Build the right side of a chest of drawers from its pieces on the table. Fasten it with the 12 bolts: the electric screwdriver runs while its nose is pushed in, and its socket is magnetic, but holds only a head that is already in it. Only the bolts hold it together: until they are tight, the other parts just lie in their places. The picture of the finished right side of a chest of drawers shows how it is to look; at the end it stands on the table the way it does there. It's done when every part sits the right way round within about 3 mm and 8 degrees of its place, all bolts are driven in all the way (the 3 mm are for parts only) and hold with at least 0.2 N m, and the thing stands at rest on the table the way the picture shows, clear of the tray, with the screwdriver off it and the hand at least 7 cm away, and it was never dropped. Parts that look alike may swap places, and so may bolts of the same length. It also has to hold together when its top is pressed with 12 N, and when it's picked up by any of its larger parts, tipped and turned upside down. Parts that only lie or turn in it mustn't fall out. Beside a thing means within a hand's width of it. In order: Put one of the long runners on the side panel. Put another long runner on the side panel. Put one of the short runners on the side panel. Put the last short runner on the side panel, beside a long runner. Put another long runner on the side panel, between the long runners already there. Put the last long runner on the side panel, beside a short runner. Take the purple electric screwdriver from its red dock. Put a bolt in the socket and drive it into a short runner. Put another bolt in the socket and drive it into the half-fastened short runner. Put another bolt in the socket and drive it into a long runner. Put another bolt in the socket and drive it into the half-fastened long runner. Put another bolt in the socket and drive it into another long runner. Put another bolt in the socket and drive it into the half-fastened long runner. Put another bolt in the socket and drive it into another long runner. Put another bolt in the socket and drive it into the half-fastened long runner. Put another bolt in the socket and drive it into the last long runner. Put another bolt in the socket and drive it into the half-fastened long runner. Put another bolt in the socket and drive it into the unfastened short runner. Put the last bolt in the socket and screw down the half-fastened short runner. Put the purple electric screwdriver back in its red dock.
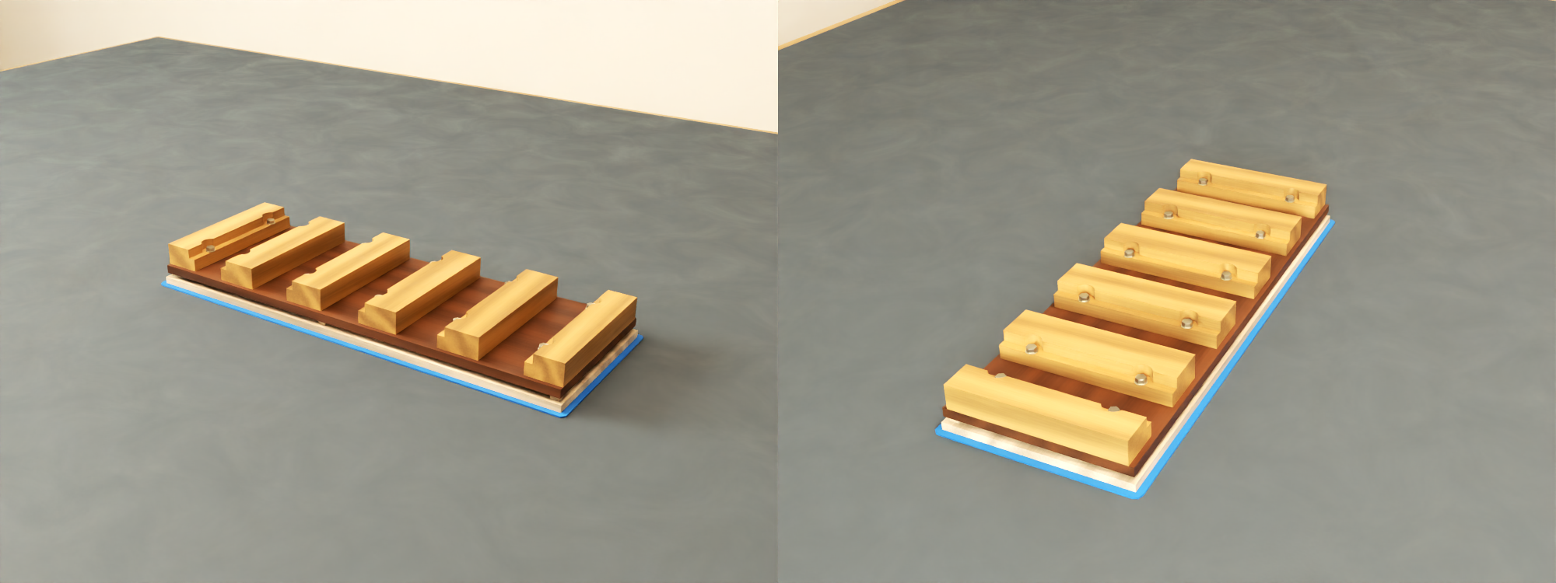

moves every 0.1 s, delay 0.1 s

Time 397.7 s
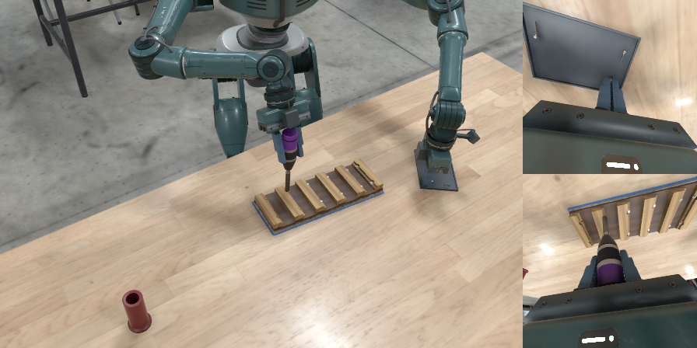C545 R517703470519592465588500547036e435662512 L606739487500600501493501400002e613650555

R500505500
R500506500
R500507500
R500507500
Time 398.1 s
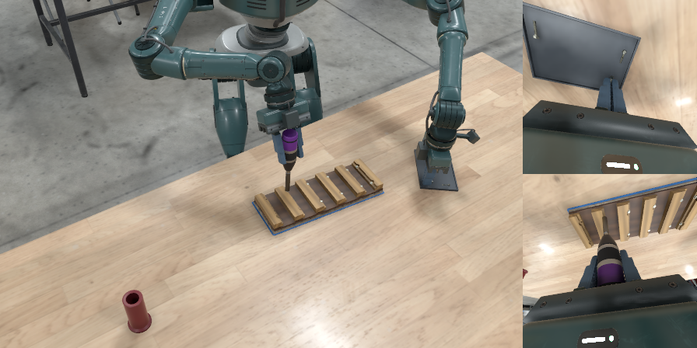C545 R517704470519591464588500547036e435663512 L606739487500600500493500400002e613650555

hold
R500506500
hold
R499506500 L500500500
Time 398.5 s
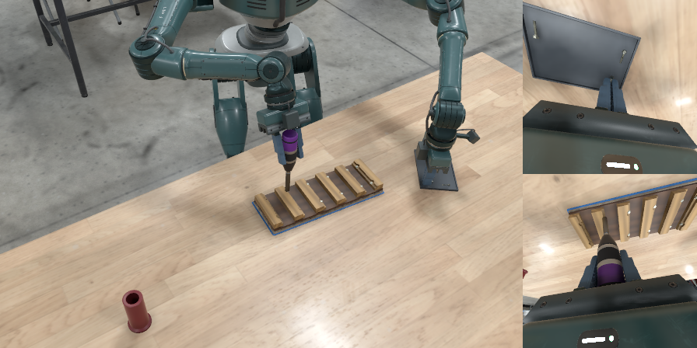C545 R517704470519591464588500547036e435663512 L606739487500600500493500400002e613650555

L500497500
R500506500 L500491500
L499485499500501501500
L496481499499505503500
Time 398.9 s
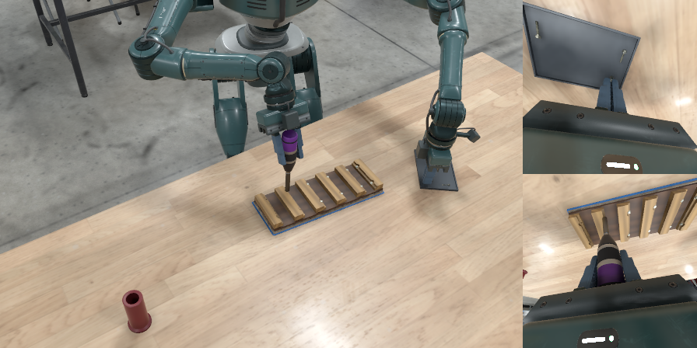C545 R517704470519591464588500547036e435663512 L606737488500600500493500400002e614649555

L490481500499511506500
R499506500 L482484502498518509500
L475488502496526512500
L469492502493531515500
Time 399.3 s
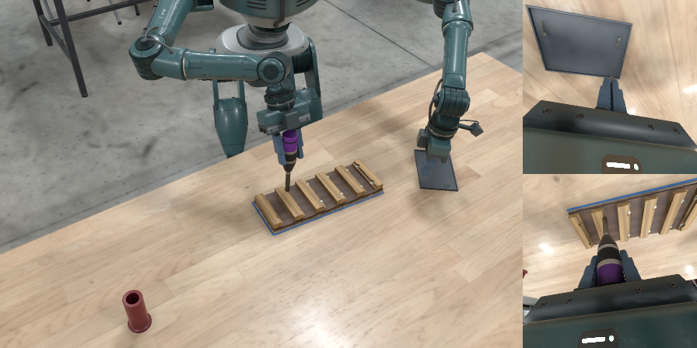C545 R517705470519591464588500547036e435663512 L602730488492600499478497403002e617646558

R500506500 L466495502490534517500
L466496503488535517500
L465497503485535517500
L465497503483534517500
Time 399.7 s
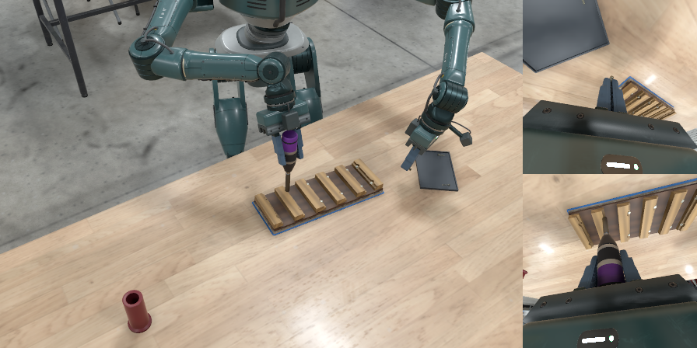C545 R517705470519591464588500547036e435663512 L589726489469595495439476425002e621650562

R500506500 L466496502480533516500
L466495502478532516500
L466494502476531516500
R500506500 L466495503474529515500
